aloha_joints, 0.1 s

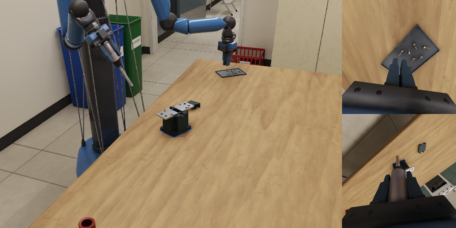R joints 16 -8 141 30 -109 -2, 412 -200 277, 42 36 -83, -12 93 35, 36. L joints 50 12 83 0 -95 -130, 352 548 56, 0 1 -100, 98 18 0, 8. Torso joints 736. Base. Camera 1642 -910 737, -69 56 -46, 64 77 -2
[0.879, 0.201, 1.447, -0.004, -1.651, -2.274, 0.09, 0.277, -0.140, 2.453, 0.519, -1.903, -0.042, 0.38, 0.736, 0.000, 0.000, 0.000]

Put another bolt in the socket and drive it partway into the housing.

[0.883, 0.196, 1.424, 0.001, -1.625, -2.489, 0.10, 0.278, -0.140, 2.456, 0.521, -1.905, -0.041, 0.28, 0.736, 0.000, 0.000, 0.000]
